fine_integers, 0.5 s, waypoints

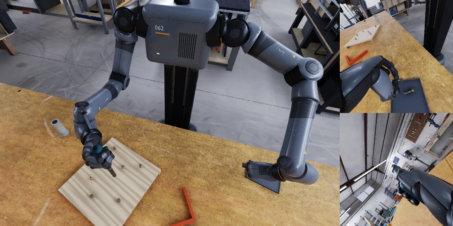R 606 -56 1109, -4 97 23, 99 0 14, 0, tips 69 94 79, 24 42 82, 6 38 77, -12 31 69. L 401 436 798, -27 10 -96, -7 99 12, 0, tips 16 -40 107, 24 -53 109, 6 -44 67, -13 -41 60. Base. Camera 780 136 1542, -63 -15 -76, -25 97 2
60643,-5624,110882,-9477,-11446,-13985,0,6876,9382,7889,2419,4183,8215,560,3780,7721,-1223,3119,6922,40127,43622,79763,1232,-28678,-1646,0,1633,-4016,10702,2442,-5257,10916,560,-4398,6719,-1333,-4118,6005,0,0,0

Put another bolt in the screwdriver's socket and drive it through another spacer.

54639,1533,115495,-8525,-11916,-12931,0,6626,9542,7945,2423,4142,7761,560,3840,7177,-1223,3318,6320,40351,41630,80933,4536,-25639,-1978,0,1825,-4320,10602,2441,-4803,10619,560,-4396,6876,-1342,-4102,6085,0,-1,-1
